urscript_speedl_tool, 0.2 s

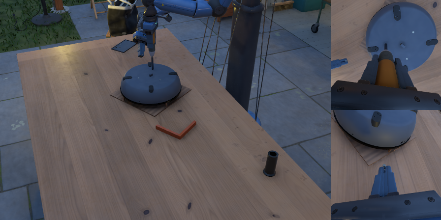R -144 1008 1908, -5 62 -79, -86 -43 -28, 2. L -75 850 1718, 1 100 -1, -25 0 -97, 34. Base. Camera 1855, -1 59 81, 100 1 0

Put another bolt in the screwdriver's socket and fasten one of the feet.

speedl(in_tool([0.089, 0.004, 0.078, -0.06, 0.22, 1.30]), a=5) # right
rq_move(255) # right
speedl(in_tool([0.000, 0.000, 0.000, 0.00, 0.00, 0.00]), a=5) # left
rq_move(195) # left
set_base([0.000, 0.000, 0.00])
